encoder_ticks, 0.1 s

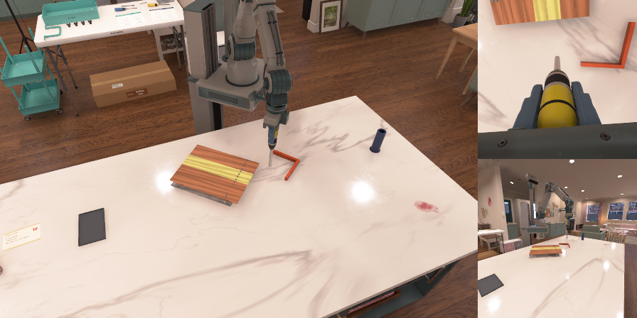R joints 54 29 1 100 -1 51 -53, 367 -412 288, -1 0 -100, -2 100 0, 32. Torso joints 602. Base. Camera 631 -1258 1047, -30 64 -70, 91 42 -1
2658,2383,2056,3185,2034,2627,1443,32,602,0,0,2048

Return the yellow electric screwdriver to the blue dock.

2594,2371,2063,3201,2033,2625,1515,22,602,0,0,2048
